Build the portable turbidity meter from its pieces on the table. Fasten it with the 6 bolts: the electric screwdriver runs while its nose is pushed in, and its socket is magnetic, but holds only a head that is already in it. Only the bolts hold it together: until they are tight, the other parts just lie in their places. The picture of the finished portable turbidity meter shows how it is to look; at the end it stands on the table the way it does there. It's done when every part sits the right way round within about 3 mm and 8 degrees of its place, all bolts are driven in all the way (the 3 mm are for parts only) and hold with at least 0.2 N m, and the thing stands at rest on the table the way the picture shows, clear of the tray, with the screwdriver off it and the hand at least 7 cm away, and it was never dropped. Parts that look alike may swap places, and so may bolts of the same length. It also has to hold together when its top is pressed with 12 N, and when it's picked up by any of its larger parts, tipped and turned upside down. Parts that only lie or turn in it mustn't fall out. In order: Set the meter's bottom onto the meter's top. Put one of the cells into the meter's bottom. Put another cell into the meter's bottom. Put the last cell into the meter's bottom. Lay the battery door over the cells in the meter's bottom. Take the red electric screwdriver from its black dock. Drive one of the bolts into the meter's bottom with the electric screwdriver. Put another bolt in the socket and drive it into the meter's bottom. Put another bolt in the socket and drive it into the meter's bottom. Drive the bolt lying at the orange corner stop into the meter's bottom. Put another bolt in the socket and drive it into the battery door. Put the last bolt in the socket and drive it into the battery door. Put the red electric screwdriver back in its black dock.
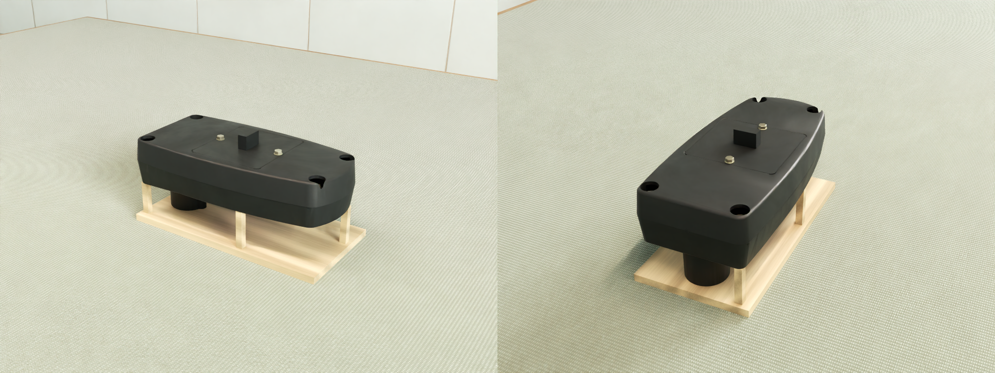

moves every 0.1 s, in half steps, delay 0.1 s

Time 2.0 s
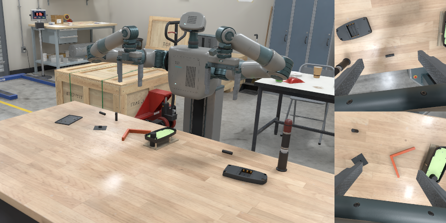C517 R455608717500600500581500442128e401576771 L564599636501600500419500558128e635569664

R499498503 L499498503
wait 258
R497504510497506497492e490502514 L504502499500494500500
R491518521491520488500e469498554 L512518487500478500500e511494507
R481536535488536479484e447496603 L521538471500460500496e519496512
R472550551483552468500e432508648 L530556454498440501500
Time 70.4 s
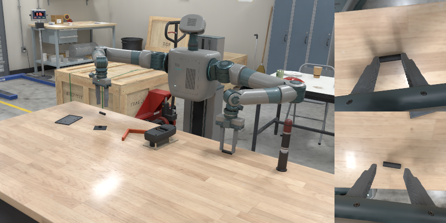C517 R406661784500600500426500567064e392593868 L580672652499600500585501447051e662601679

hold
hold
Re499558496 Le495570504
hold
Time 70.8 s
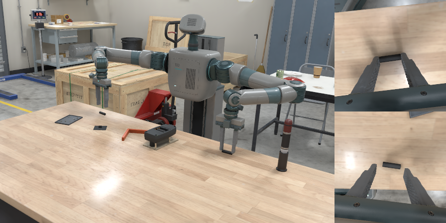C517 R406661784500600500426499567064e392594867 L580672652499600500585501447051e662602679

hold
hold
hold
L503496501
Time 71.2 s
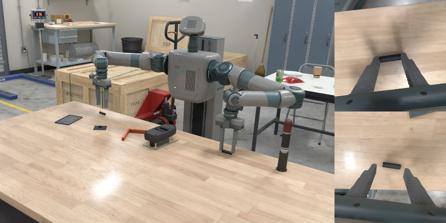C517 R406661784500600500426500567064e391600867 L580672652499600500584501446051e661609680

hold
hold
hold
hold
hold
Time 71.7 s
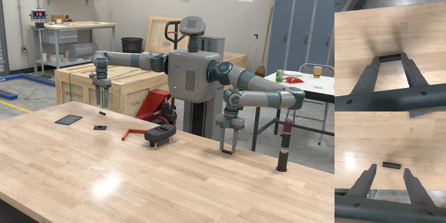C517 R406661784500600501426499567064e391600867 L581672652499600500585501447051e661610680

R500512504 L501478502
R498532507 L501452502
R499548509500502500500 L491430505500510500500
R499556509 L480422510500526500500
R500550506 L469432514499538498500
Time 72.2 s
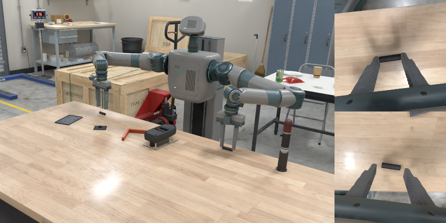C517 R405666784500600501426499568064e392602868 L580665653499600500583501444051e660609678

R500538504 L463448516499546498500
R499522503 L461466517499548498500
R501510502 L460478517500548500500
L460484517500550500500
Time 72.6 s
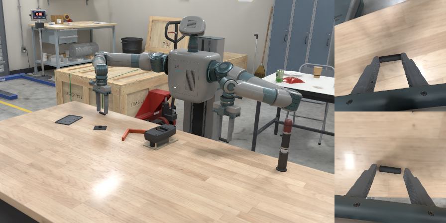C517 R405672785500600501427499568064e392603869 L574656655500600499567500425051e653612673

L460488517500550500500
L459490516500550500500
L459492516500548500500
L461492515500548500500
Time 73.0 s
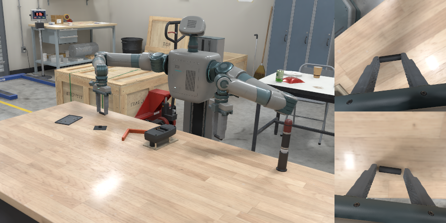C517 R405673785500600501427499568064e392603869 L567655658500600499543500410051e646615668

L461492517500548500500
L461492517500548500500
L460492517500548500500
L460492517500548500500
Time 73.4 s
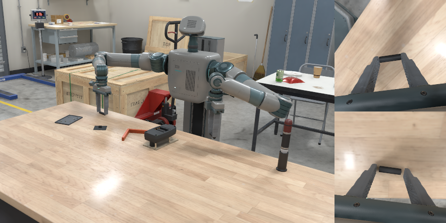C517 R405673785500600501427499568064e392603869 L560654660500600500517500401051e638617665

L459492516500550500500
L461492517500550500500
L461492517500548500500
L461492517500548500500
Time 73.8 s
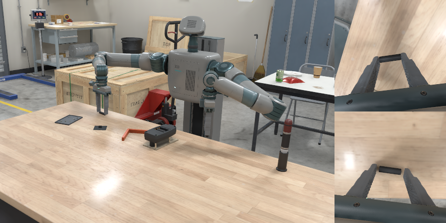C517 R405673785500600501427499568064e392603869 L554652663500600500489500401051e630619661

L459492516500548500500
L459492516500548500500
L459492516500548500500
L461492517500548500500
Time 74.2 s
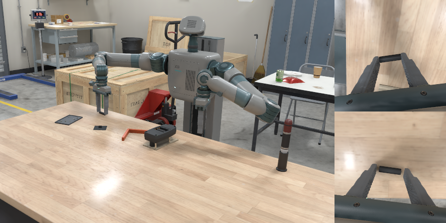C517 R405673785500600501427499568064e392603869 L547651665500600500462500407051e622620658

L461492517500550500500
L461492517500550500500
L460490517500550500500
L460492517500548500500
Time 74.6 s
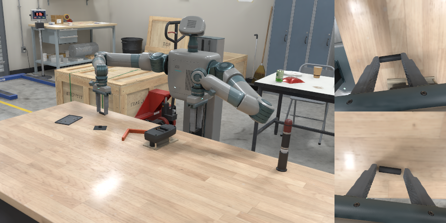C517 R405673785500600501427499568064e392603869 L540650668500600499438500422051e614619656

L461492517500548500500
L461492517500548500500
L461492517500548500500
L461490515500548500500
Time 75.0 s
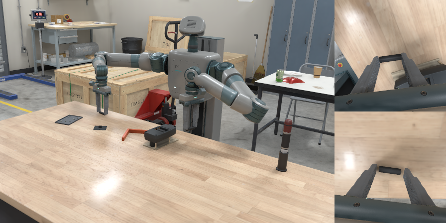C517 R405673785500600501427499568064e392603869 L533649670500600499419500442051e607618654

L461492517500548500500
L461492515500550500500
L461492517500550500500
L461492517500548500500
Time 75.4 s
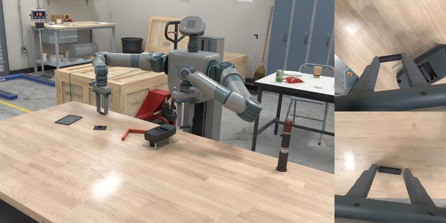C517 R405673785500600501427499568064e392603869 L527648673501600499406500466051e599617653

L461492517500548500500
L461492515500548500500
L461492515500548500500
L461492517500548500500
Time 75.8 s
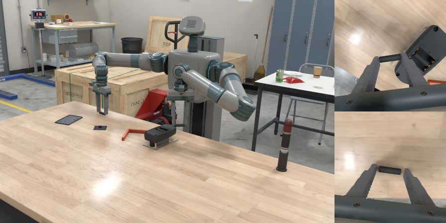C517 R405673785500600501427499568064e392603869 L520647675501600499400501494051e591616652

L461490517500548500500
L461490517500550500500
L461492517500550500500
L461494517500550500500
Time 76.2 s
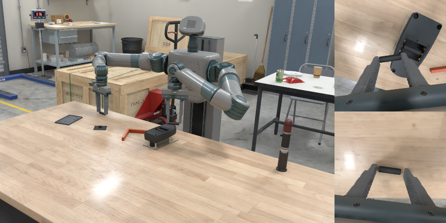C517 R405673785500600501427499568064e392603869 L513646678501600499402502521051e584614652

L461494515500548500500
L461494515500548500500
L461496515500548500500
L467506515500542500500
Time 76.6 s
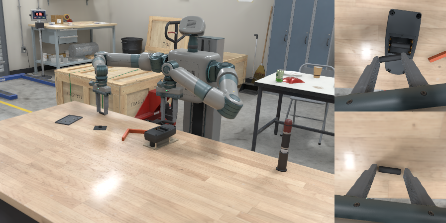C517 R405673785500600501427499568064e392603869 L506645680501600499414502551051e576613652

L475520512500534500500
L486524508500522500500
hold
hold
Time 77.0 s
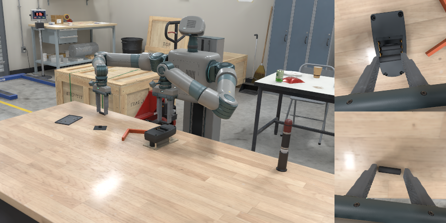C517 R405673785500600501427499568064e392603869 L502648682502600498422502563051e573615653

hold
hold
hold
Re507584497 Le503486497
hold
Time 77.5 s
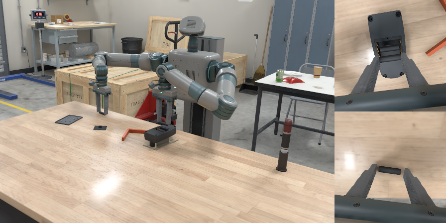C517 R405673785500600501427499568064e392603869 L502648682502600498423502564051e573615653

hold
hold
hold
hold
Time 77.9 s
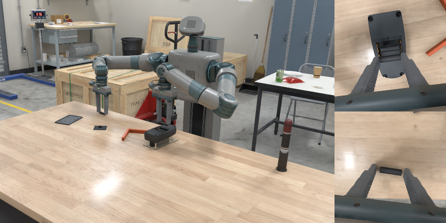C517 R405673785500600500426500568064e393612869 L502648682502600498423502563051e573614653

hold
hold
hold
hold
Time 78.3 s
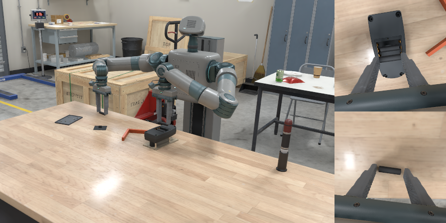C517 R405673785500600500427500568064e393613869 L502648682502600498423502563051e573614653

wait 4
R502498499500500500480
L503508501
L503522501
L503534501501500502500
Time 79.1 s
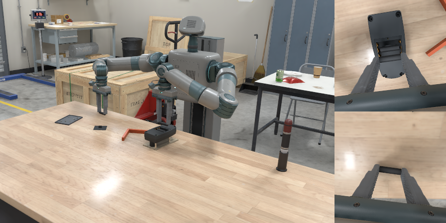C517 R405673785500600500427500568051e393613869 L502650682502600498423502563051e574614653

L504538500
L504532500
R503498501 L504524500501498502500
L503514501
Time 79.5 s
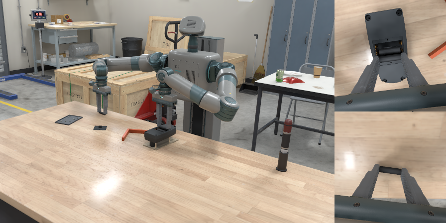C517 R405673785500600501427500568051e393613868 L502655682501600499423501563051e576618653

L503506501500500500514
L502500499500500500507
hold
L502500499
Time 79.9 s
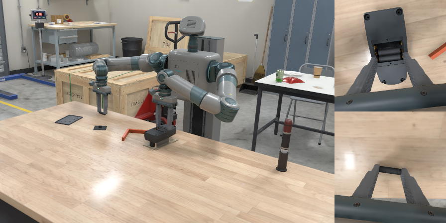C517 R405673785500600500427500568051e393613869 L502656682501600499423501563058e576619653

hold
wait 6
Re501518497 Le504492499
hold
hold
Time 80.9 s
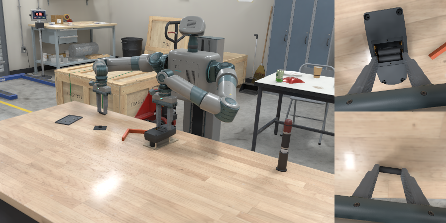C517 R405673785500600500427500568051e393614869 L502656682501600499423501563058e576618653

hold
hold
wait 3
R502494499 L503494501
R502470499 L502470499e502460493
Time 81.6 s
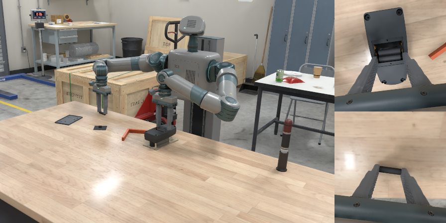C517 R405673785500600500427500568051e394615868 L502656682501600499422501563058e576617653

R505440496 L507442497e508418486
R518416480e483508455 L527418487498496501500e534376483
R536408461 L553410476496492500500e568360487
R557426436e467516386 L582418458496486500500e605360494
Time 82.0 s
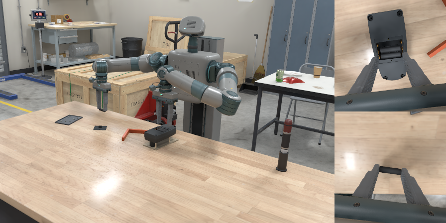C517 R406664783500600500427500568051e391615863 L504647681501600498422502562058e581601651

R573452417e465512363 L606438447494484500500e633378505
R583474404500498500500e468500354 L619454442494482500500
R588478400e472476352 L621458441492480501505
R592482399500498500500e480458351 L623464441492480501500e633478522
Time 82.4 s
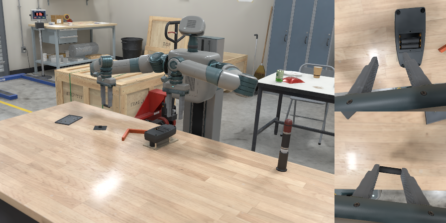C517 R419656768500600500426499568051e386615840 L523636671501600494416504554063e603585652

R591486397500498500500e487446353 L624466438492480501497
R591484397499498498500e496434354 L625462435492480501500
R591486397e506428357 L625462435492480501500
R591486397497498499500 L623460436492480501500
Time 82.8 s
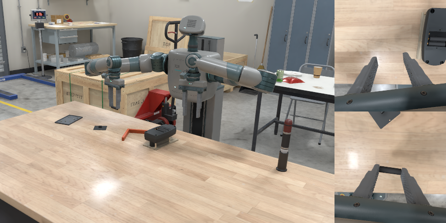C517 R432654753500600501426499567051e385605816 L540632662501599490411505545060e624584657

R591484395e529462350 L620458439489480500500
R591488395500498500500 L621462441489480500500
R591488395500498500500e545474354 L618462440489480500504
R588486398 L620462439490482502500
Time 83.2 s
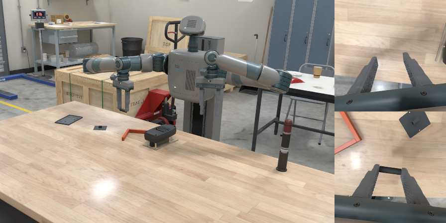C517 R447652735500600501425499566051e390600791 L560625651501599485406507534061e642585665

R586484401497498499500 L620464439490482502497
R585484403 L622466439490482502500
R585484402498498501500e567482385 L621464437490480502500
R586486401498498501500 L621464437490480502500e562518549
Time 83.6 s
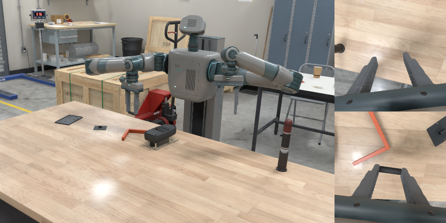C517 R463649716500600501424499565051e400597771 L582619639502598479403507523061e656587675

R588488398 L621464437490480502500
R590488399497498499500 L623464441491480504500
R589484398497498499500 L621460441491480504505
R590484399 L622460443489480504500
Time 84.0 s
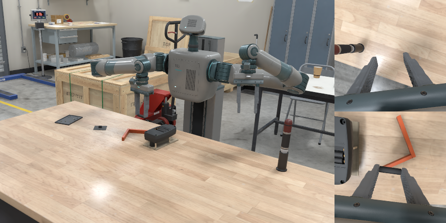C517 R476648701500600501424499565051e414595753 L600614630502597476401505513061e665590683

R590484399498498501500 L622460443488482502497
R588486398 L624462442488482502500
R583490402498498501500 L621462441490482502500
R563508425 L619468442491480504500
